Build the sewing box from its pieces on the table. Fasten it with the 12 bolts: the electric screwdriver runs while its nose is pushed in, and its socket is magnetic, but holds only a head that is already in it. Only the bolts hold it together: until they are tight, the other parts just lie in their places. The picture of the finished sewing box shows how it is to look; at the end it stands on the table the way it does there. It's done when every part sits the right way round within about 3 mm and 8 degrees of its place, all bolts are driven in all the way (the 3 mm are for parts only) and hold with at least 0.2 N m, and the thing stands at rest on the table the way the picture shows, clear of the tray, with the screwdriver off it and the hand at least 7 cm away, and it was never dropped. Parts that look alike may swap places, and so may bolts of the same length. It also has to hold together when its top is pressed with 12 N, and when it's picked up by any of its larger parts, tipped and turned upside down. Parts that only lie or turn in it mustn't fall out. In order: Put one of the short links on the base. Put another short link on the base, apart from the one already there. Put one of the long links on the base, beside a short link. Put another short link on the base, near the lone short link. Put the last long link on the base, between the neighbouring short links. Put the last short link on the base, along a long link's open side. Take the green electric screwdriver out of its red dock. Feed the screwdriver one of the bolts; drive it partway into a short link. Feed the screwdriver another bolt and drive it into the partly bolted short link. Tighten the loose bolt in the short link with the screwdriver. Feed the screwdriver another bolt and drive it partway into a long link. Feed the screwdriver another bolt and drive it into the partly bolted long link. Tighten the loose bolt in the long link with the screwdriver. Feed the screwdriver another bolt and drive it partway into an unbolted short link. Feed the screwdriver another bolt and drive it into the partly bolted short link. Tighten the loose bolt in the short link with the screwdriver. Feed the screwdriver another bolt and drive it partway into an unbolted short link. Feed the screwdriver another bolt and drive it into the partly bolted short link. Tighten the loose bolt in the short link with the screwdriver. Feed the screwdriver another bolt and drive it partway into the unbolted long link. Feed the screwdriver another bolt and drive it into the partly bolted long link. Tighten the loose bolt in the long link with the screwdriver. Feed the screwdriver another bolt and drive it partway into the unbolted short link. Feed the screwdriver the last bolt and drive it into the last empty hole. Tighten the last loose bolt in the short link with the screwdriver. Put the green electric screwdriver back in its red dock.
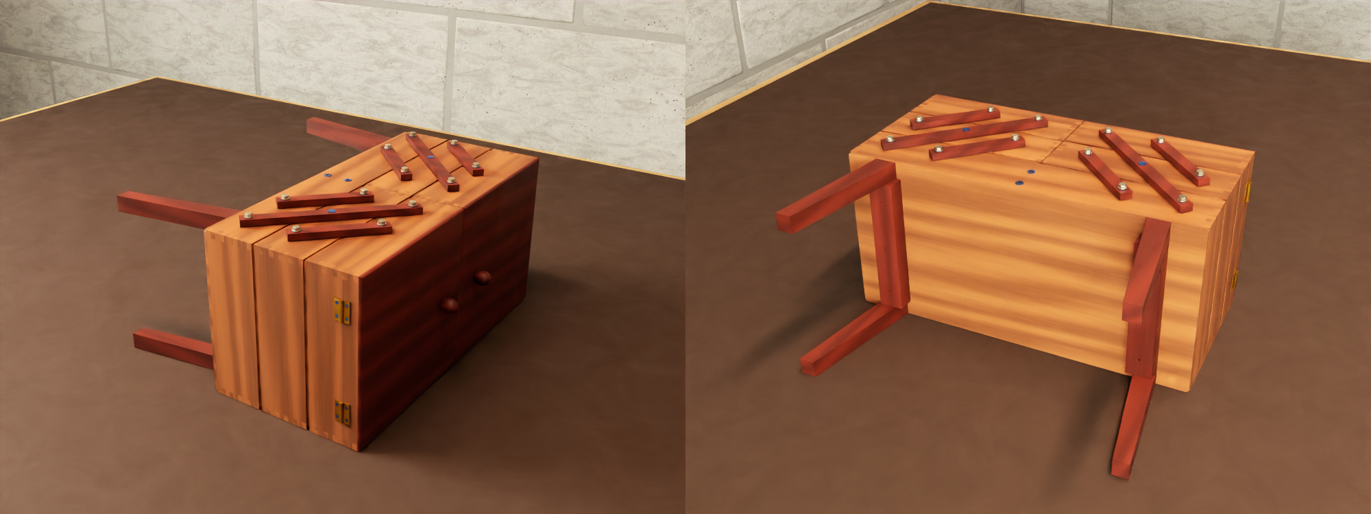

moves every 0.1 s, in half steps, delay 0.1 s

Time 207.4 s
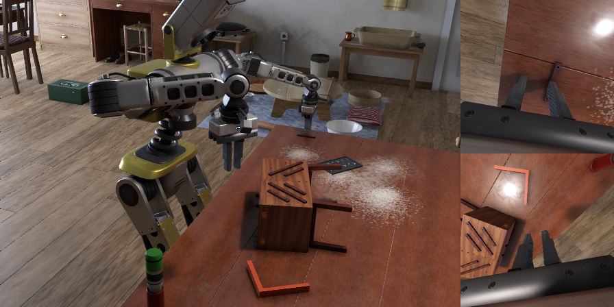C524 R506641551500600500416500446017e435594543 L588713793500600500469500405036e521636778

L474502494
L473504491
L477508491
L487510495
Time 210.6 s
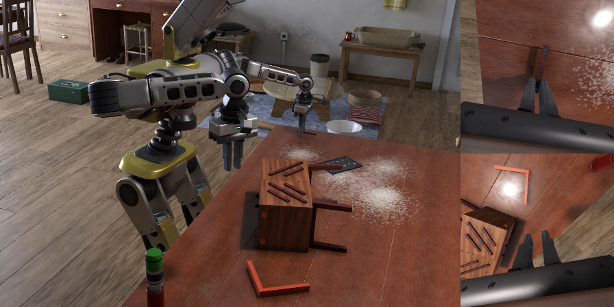C524 R506641551500600500416500446017e435594543 L579707780500600500455501411009e508637781

L478468408499538502500e486498503
L479468406500538500500
L480466404500538500500
L478468401499538502500e513492498
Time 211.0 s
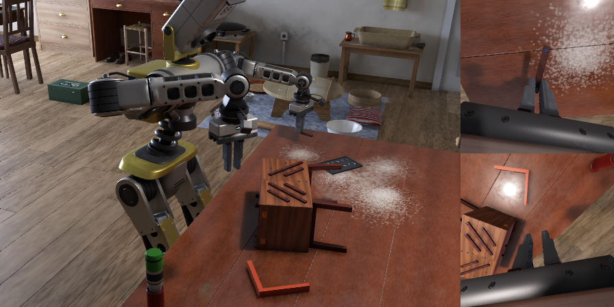C524 R506641551500600500416500446017e435594543 L575700760501600501432501427009e506636781

L476472400499538502500
L476474404497538501500
L475476409499538502500e533488496
L477472410499538502500
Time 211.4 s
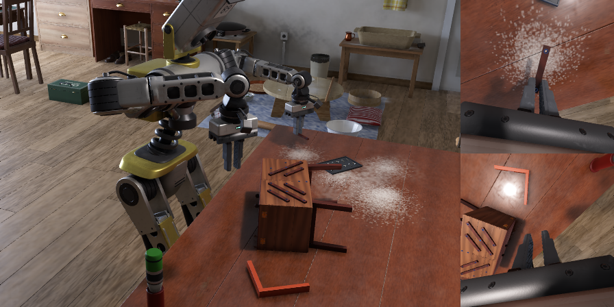C524 R506641551500600500416500446017e434593543 L570694739500600501414500449009e512633781

L478470408500538500500e556464492
L477472405499538502500
L479474402497540501500
L480472400497540501500
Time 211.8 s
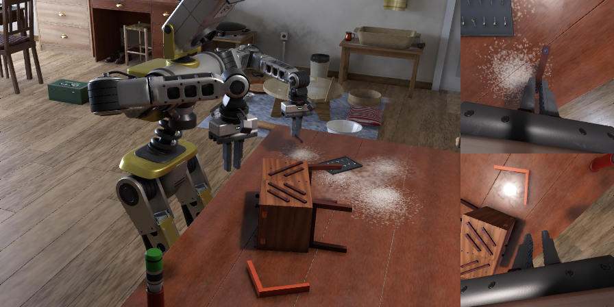C524 R506641551500600500416500446017e434593543 L565688719500600501403500476009e526625777

L479468402500538500500
L479466402500538500500
L478466403497538501500e584458434
L477468405497538501500
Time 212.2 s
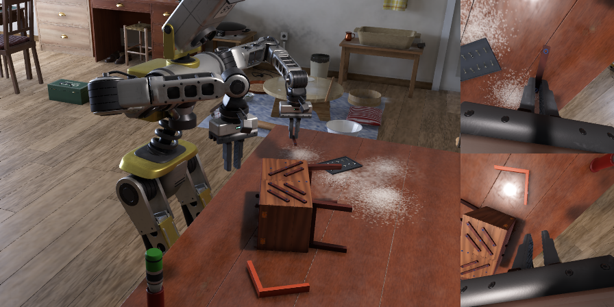C524 R506641551500600500416500446017e434593543 L561681698500600501400500505009e546615765

L478468408499538502500e570458418
L478468408500538500500
L478470408500538500500
L476478407497538501500
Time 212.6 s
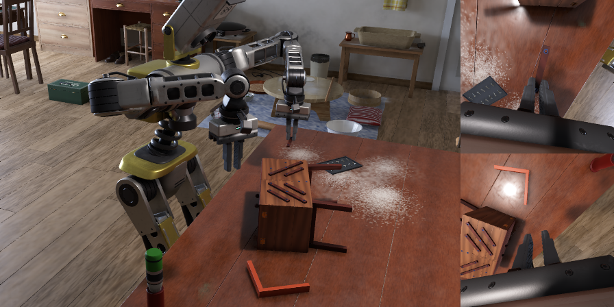C524 R506641551500600500416500446017e435594543 L556674678500600501406500533009e560606746

L478488403497538501500
L478494401500538500500e533474389
L477498402500538500500
L476500407498536499500
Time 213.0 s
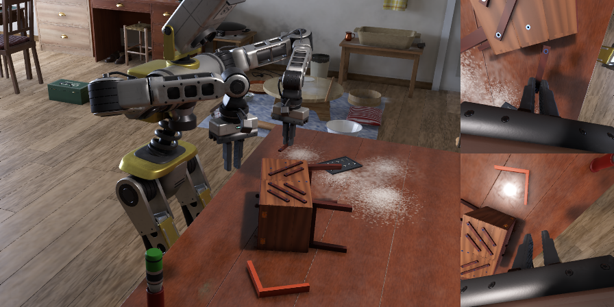C524 R506641551500600500416500446017e435594543 L551672657500600501419499558009e567600722

L478500415497534501500
L484498437497524501500
L489498463500514500500
L495498485
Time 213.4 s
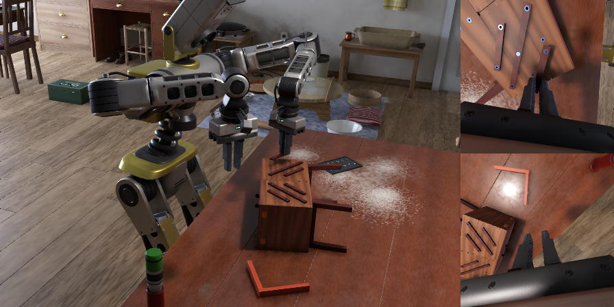C524 R506641551500600500416500446017e435594543 L547672641500600500433500574009e569601708

hold
hold
L502500501
hold
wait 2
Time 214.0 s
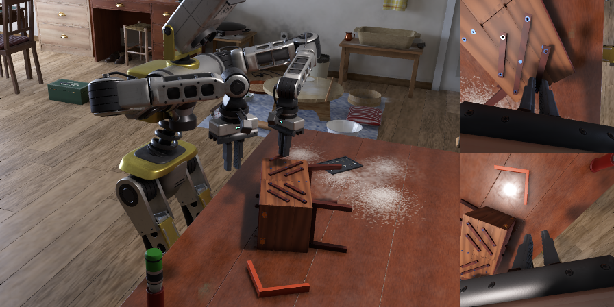C524 R506641551500600500416500446017e434594543 L547671640500600500434500575009e569601707

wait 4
L500504500
L501510498500502500500
L501518498e501502498
L500522500498500499500
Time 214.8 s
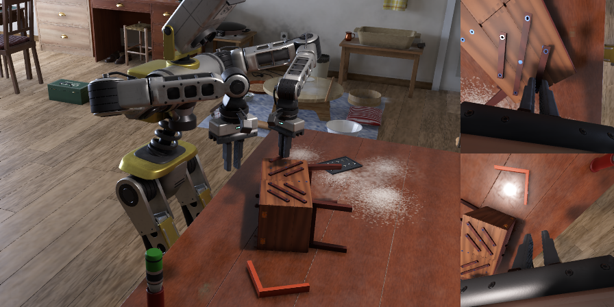C524 R506641551500600500416500446017e434594543 L547673640500600500435500576009e569601707

L500518500498500499500
L501514498
L499508497
L498506499
